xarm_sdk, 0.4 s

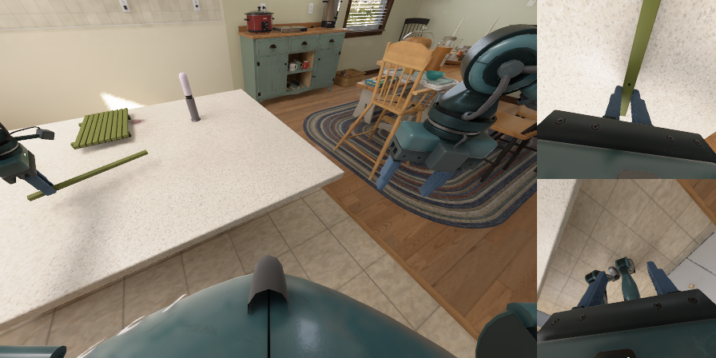R 351 -265 182, 0 0 -100, -22 -98 0, 70. L 453 630 60, 0 1 -100, -71 -70 -1, 17. Base. Head 0 45. Camera 111 0 439, 71 0 -71, 0 -100 0
right.set_servo_cartesian([350.6, -265.3, 181.9, -180.0, -0.2, -12.6])
right.set_gripper_position(538)
left.set_servo_cartesian([453.2, 629.8, 59.7, -179.6, 0.6, -45.2])
left.set_gripper_position(130)
base.move(0.0, 0.0, 0.0)
head.move(0.1, 44.9)

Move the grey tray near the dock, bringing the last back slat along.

right.set_servo_cartesian([357.6, -265.3, 176.2, -180.0, -0.2, -29.0])
right.set_gripper_position(727)
left.set_servo_cartesian([457.8, 540.1, 86.4, -179.8, 0.3, -45.2])
left.set_gripper_position(3)
base.move(0.1, 0.1, 0.0)
head.move(-0.1, 44.9)
